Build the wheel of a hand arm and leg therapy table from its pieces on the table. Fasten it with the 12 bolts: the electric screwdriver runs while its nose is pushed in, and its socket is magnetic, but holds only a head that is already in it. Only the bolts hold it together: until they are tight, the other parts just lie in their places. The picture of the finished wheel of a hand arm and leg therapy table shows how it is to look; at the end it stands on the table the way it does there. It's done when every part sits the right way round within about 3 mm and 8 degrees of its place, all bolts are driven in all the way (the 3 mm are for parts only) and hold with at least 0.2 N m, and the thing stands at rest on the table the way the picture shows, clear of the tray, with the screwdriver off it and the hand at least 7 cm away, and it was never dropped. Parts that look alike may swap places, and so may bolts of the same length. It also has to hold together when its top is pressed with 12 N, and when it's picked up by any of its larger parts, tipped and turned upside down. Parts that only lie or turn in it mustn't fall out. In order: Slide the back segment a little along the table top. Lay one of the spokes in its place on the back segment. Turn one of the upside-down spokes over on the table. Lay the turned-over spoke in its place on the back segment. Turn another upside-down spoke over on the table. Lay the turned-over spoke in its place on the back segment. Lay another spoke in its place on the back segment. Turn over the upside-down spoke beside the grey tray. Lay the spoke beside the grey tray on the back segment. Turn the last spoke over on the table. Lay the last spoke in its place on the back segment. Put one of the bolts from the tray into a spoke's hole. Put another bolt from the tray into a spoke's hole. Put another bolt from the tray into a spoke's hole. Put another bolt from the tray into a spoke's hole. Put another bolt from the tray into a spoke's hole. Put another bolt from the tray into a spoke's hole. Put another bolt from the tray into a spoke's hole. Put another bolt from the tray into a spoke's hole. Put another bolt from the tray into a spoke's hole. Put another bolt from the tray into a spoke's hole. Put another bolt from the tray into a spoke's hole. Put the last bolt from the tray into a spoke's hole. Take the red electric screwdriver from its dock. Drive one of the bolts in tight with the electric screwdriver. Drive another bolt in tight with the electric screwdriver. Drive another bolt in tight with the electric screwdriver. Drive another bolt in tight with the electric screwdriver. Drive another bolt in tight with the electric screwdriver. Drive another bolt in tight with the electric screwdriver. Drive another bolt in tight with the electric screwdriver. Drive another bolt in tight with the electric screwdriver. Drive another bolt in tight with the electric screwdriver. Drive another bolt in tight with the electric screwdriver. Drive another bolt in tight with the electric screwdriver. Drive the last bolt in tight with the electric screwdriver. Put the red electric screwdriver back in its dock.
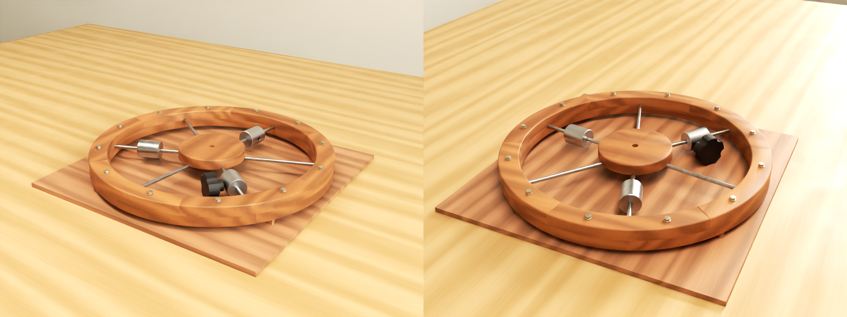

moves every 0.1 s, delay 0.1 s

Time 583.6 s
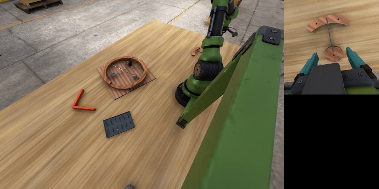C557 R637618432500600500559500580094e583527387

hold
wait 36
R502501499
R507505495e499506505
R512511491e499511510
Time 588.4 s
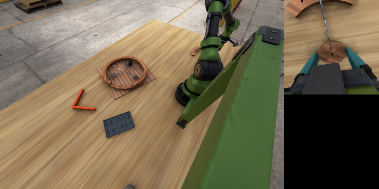C557 R645632425500600500559500580094e584537394

R500502500
hold
R500501500
R500500500500500500497
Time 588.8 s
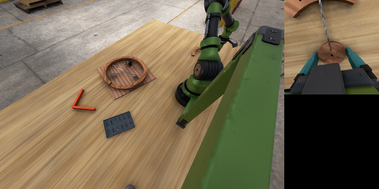C557 R645633426500600500559500580094e584537395

R500500500500500500509
hold
hold
R500500500500500500497
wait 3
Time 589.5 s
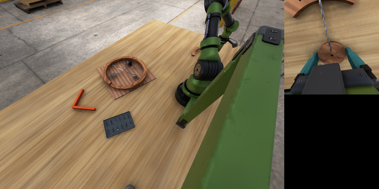C557 R645633426500600500559500580090e584537395

R500500500500500500497
hold
R500500500500500500497
hold
hold
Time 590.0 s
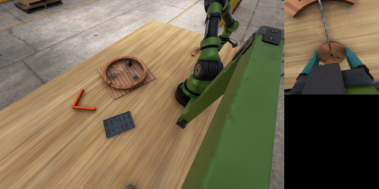C557 R645633426500600500559500580086e584537395

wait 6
R500498500
R500491501500500501500
R499481502501500502500
R497472503502500503496
R494466505503500504509
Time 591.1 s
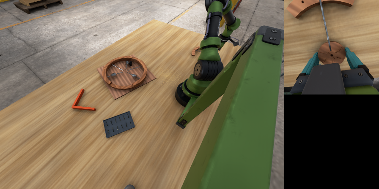C557 R644628426498600501559500580086e584533392

R491465507503500504500
R488466508502500504500e494486489
R485468510502500504500
R482470513503500504500
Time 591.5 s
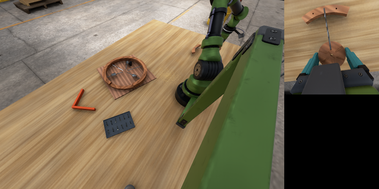C557 R640613429493600505559500581086e583526387

R480473514503500504500
R479476515503500503500
R483482513502500503500
R488489510
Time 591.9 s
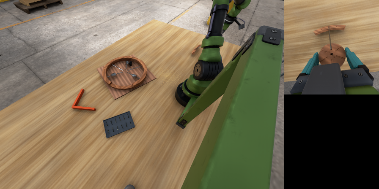C557 R631601436487599509559500580086e580523383

R494495505501500501500
R498498502
hold
hold
